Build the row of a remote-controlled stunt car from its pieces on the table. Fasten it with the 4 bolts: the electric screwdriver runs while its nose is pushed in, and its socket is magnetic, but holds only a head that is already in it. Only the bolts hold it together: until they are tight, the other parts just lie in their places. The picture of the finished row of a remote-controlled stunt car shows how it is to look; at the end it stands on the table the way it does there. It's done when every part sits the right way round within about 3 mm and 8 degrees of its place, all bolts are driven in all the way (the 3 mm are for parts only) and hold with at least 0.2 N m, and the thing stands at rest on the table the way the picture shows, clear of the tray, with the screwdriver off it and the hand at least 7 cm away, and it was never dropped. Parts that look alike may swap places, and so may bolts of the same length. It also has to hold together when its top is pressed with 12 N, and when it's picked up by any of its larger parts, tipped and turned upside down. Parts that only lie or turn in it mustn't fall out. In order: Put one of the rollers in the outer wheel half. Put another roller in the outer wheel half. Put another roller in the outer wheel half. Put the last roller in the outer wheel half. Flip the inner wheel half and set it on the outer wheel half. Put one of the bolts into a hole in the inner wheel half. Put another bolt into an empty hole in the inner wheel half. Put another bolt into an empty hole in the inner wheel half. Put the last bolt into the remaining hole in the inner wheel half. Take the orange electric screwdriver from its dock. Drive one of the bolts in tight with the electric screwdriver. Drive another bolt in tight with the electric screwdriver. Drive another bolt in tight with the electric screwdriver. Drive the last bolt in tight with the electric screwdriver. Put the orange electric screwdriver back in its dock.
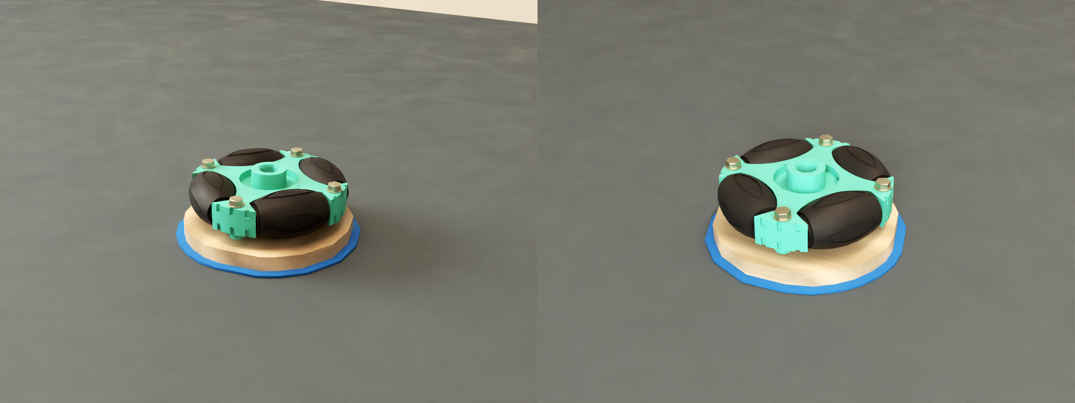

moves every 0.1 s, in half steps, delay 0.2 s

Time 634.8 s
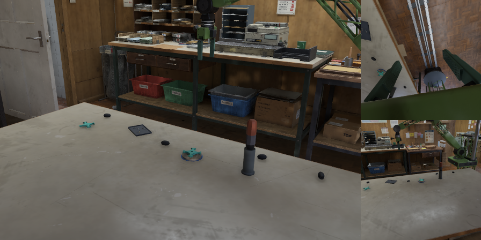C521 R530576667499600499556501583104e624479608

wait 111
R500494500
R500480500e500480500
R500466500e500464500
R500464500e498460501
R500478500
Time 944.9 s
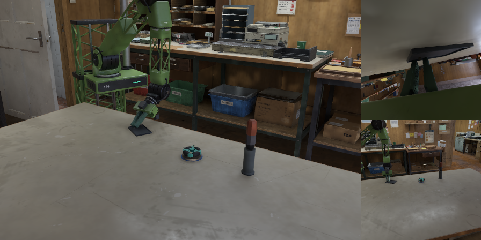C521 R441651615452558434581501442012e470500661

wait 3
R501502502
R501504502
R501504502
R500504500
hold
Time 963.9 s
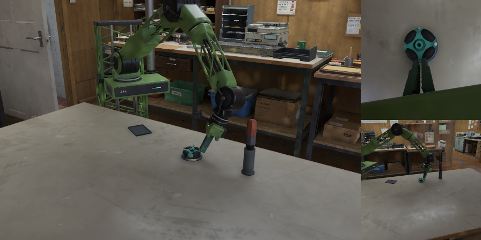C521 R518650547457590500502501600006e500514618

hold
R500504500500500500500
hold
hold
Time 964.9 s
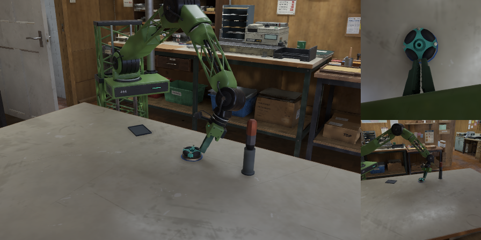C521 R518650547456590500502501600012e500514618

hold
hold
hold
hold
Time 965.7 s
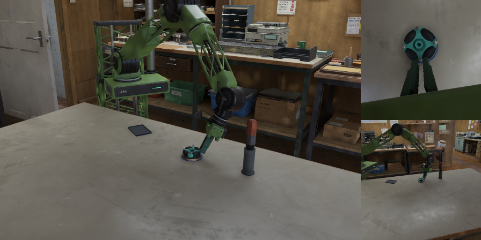C521 R518650547457590500502501600012e500514618

hold
hold
hold
hold
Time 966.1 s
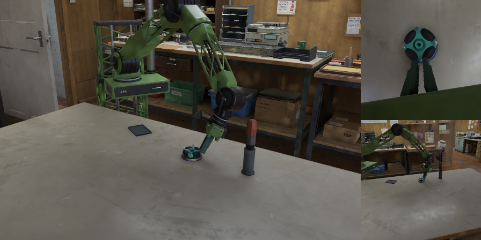C521 R518650547457590500502501600012e500514618

hold
hold
hold
hold
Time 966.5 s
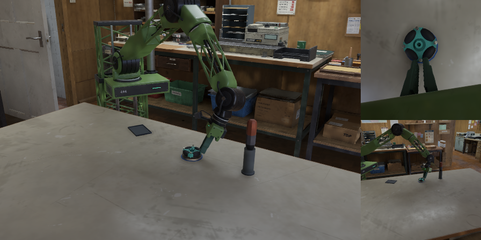C521 R518650547457590500502501600012e500514618

hold
hold
hold
hold
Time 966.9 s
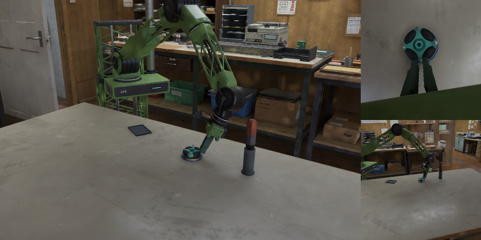C521 R518650547457590500502501600012e500514618

hold
hold
hold
hold
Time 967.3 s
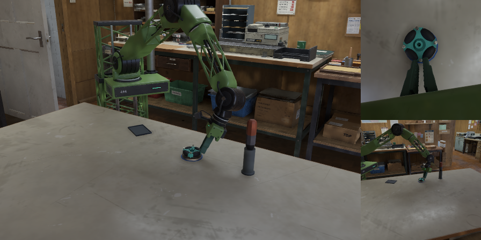C521 R518650547457590500502501600012e500514618

hold
hold
hold
hold
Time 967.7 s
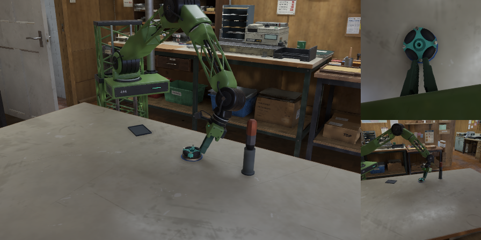C521 R518650547457590500502501600012e500514618

hold
hold
hold
hold
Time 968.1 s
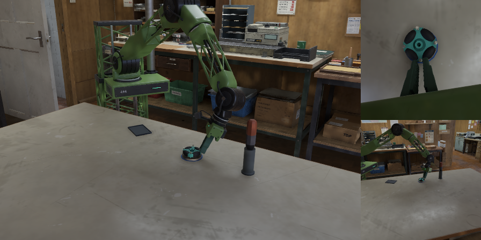C521 R518650547457590500502501600012e500514618

hold
hold
hold
hold
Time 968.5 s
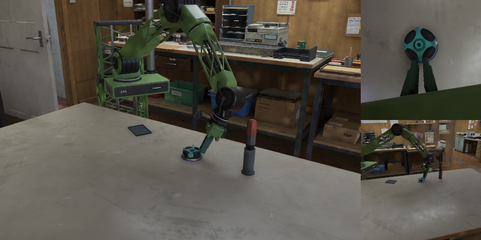C521 R518650547457590500502501600012e500514618

hold
hold
hold
hold
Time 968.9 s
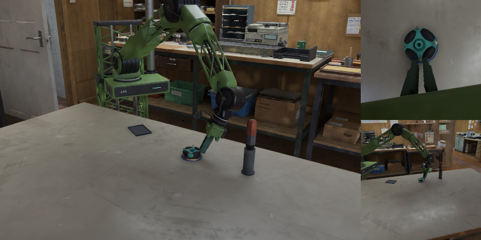C521 R518650547457590500502501600012e500514618

hold
hold
hold
hold
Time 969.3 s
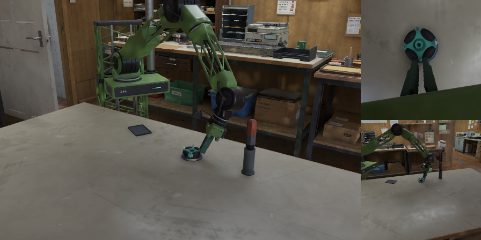C521 R518650547457590500502501600012e500514618

hold
hold
hold
hold
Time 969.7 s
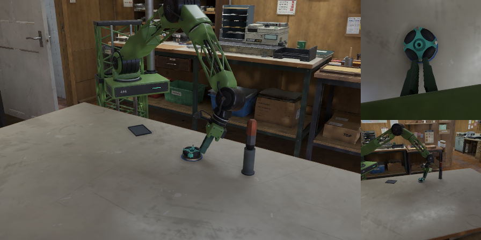C521 R518650547457590500502501600012e500514618

hold
hold
hold
hold
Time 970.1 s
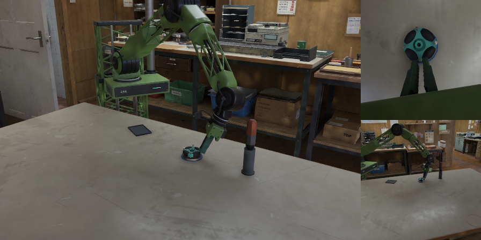C521 R518650547457590500502501600012e500514618

hold
hold
hold
hold
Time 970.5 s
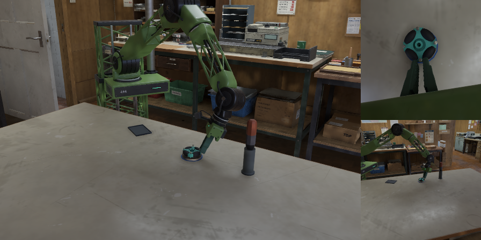C521 R518650547457590500502501600012e500514618

hold
hold
hold
hold
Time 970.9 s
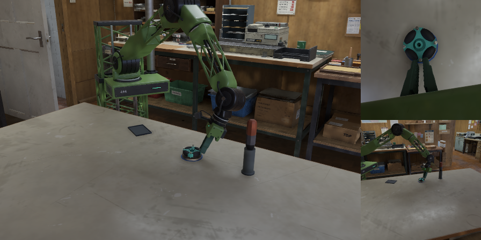C521 R518650547457590500502501600012e500514618

hold
hold
hold
hold
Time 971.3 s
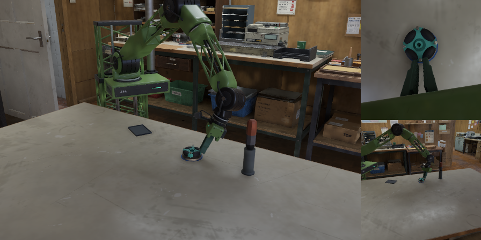C521 R518650547457590500502501600012e500514618

hold
hold
hold
hold
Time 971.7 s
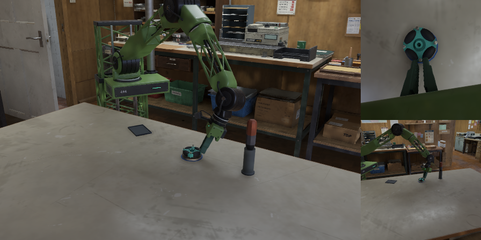C521 R518650547457590500502501600012e500514618

hold
hold
hold
hold
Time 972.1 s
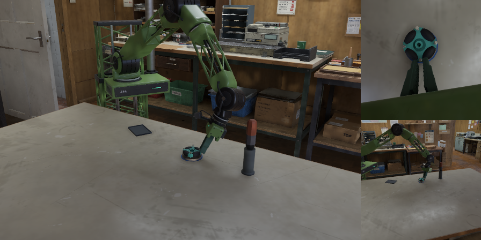C521 R518650547457590500502501600012e500514618

hold
hold
hold
hold
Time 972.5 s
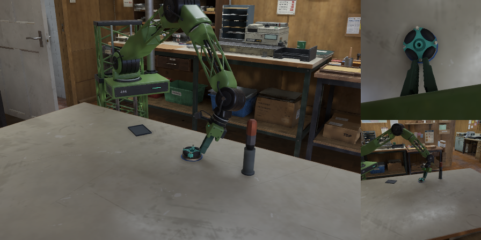C521 R518650547457590500502501600012e500514618

hold
hold
hold
hold
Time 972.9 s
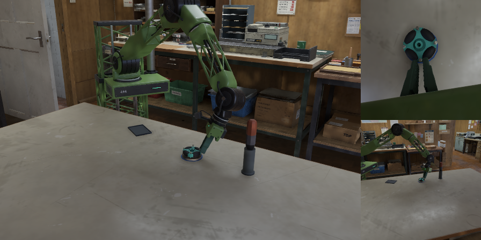C521 R518650547457590500502501600012e500514618

hold
hold
hold
hold
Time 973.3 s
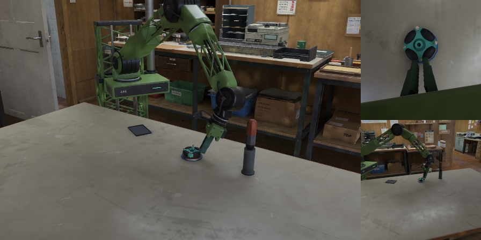C521 R518650547457590500502501600012e500514618

hold
hold
hold
R500496500
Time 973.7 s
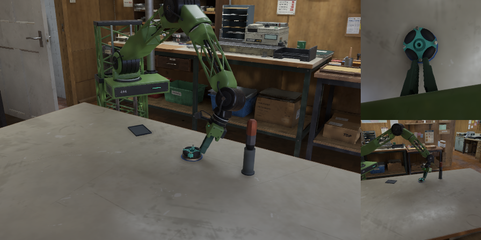C521 R518650547457590500502501600012e500514618

R500488500
R499478498502498499500
R500468496505492497500
R505458485508482495538
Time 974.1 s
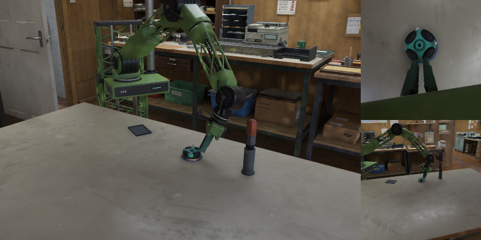C521 R518648547457590500501501600012e499512619

R510446470514470492500
R511440453517458489500
R512438436519450486500
R516442427521446485500
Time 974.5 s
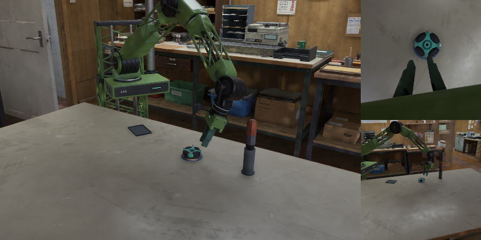C521 R520636541462593500479492597043e495508619

R517450426519444486500
R523452431517442485500
R529450437515442486500
R537448446515442486500
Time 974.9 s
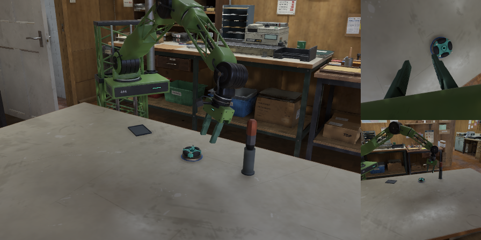C521 R524624525474596500439483578050e491511615

R548448461512442485500
R557446474509442485500
R568446488509440485500
R576448497507440484500
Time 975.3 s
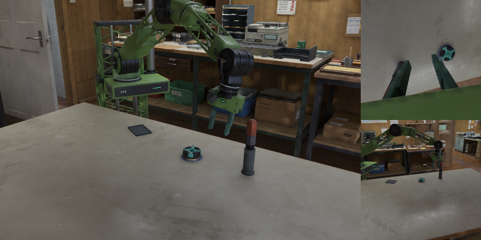C521 R534611516484599499410486542050e491516612

R580450504505442485500
R574454506503448486500
R564468505503456489500
R551478506502468492500
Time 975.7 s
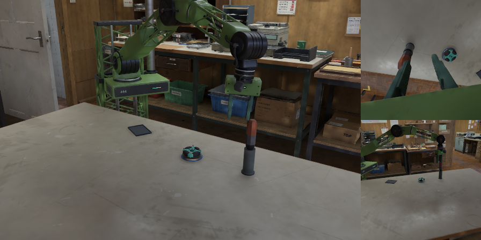C521 R551600516496600499400496498050e496518614

R535494504501482494500
R519506500501492497500
R507510500
R503510501
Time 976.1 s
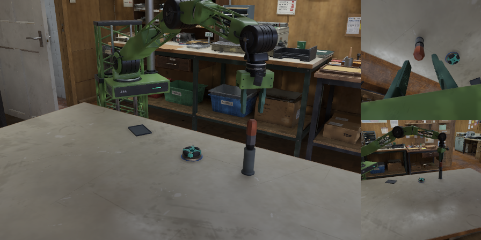C521 R559598517500600500402500482050e500521614

hold
hold
hold
hold
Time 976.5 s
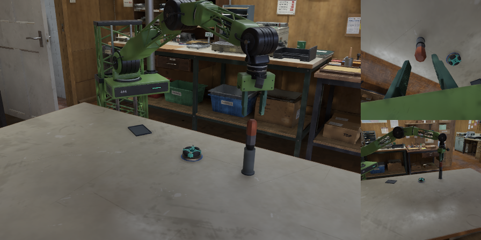C521 R559599517500600500402500482050e500521614

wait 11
R500508500
R501516502
R501526502
R501534502
R501544502500502500500
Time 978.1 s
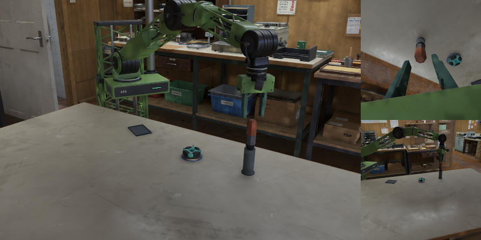C521 R560602517500600500402500482050e500522614

R500548500
R500548500
R500546500
R500534500
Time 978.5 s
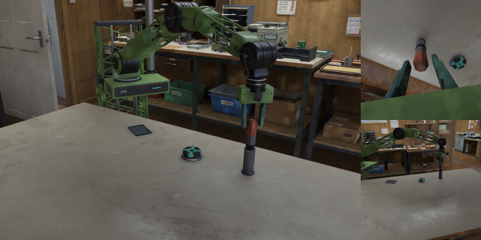C521 R560613517500600500401500483050e501525613

R500524500
R500514500
R501510502
hold
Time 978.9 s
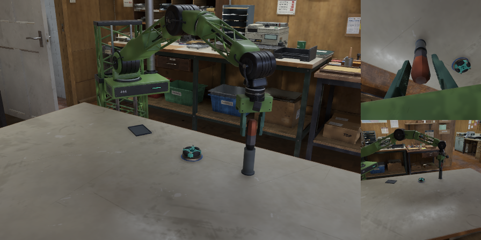C521 R560619517500600500401500483050e501527612

R500500500
R500500500500500500460
R500500500500500500460
R500500500500500500460
